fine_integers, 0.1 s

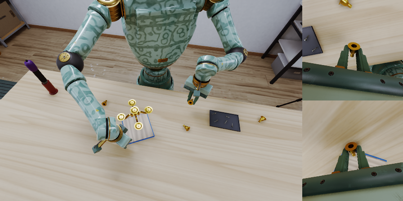R 552 -288 20, -12 18 -98, -75 -66 -3, 20. L 450 71 88, 7 -8 -99, -75 -66 0, 19. Base. Camera 812 -222 690, -56 13 -82, 22 98 0
55242,-28754,1987,-27459,12424,2716,1986,44950,7077,8776,28184,-12760,1573,1860,0,0,0

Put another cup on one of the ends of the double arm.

55305,-28859,2325,-27457,12418,2699,1736,44954,7071,8782,28185,-12760,1573,1680,-1,0,-2
